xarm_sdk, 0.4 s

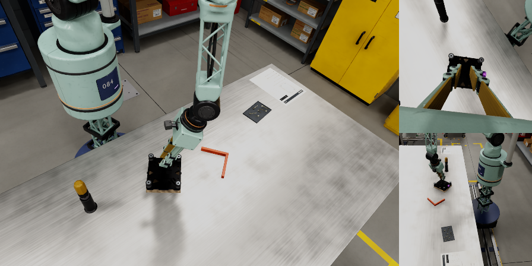R 534 -143 136, -32 -20 -92, -53 85 0, 30. Base. Camera 876 -629 1011, -26 59 -76, 86 50 9
arm.set_servo_cartesian([534.3, -142.6, 135.9, 179.9, -22.4, -147.9])
arm.set_gripper_position(146)
base.move(0.0, 0.0, 0.0)

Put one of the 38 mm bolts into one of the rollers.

arm.set_servo_cartesian([555.5, -82.6, 145.4, 183.2, -20.2, -140.3])
base.move(0.0, -0.1, 0.0)
